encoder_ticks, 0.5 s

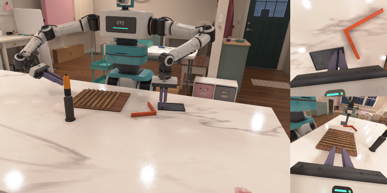R joints 70 54 -96 63 -26 83 -114, 450 -230 97, -22 87 -44, 97 24 0, 25. L joints 84 69 -108 109 -99 70 54, 386 348 15, -3 -1 -100, 22 -98 0, 6. Torso joints 343. Base. Camera 1454 561 495, -89 -26 -37, -30 95 4
2844,2665,959,2765,1750,2991,748,25,3003,2834,819,3292,925,2841,2668,6,343,0,0,2048

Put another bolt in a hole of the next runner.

2844,2664,959,2764,1750,2991,748,25,3026,2857,849,3343,930,2842,2636,0,343,0,0,2048
